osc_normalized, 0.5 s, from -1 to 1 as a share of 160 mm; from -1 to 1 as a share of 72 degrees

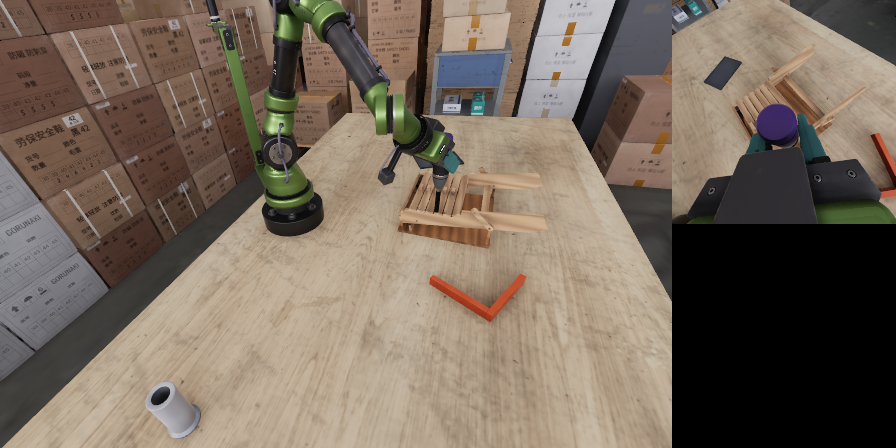R 291 -250 194, 73 19 -66, 25 -97 -1, 38. Camera -134 -724 504, 27 76 -60, 91 -40 -10

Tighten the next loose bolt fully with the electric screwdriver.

[-0.001, 0.000, -0.002, 0.000, 0.000, 0.000, 0.99]
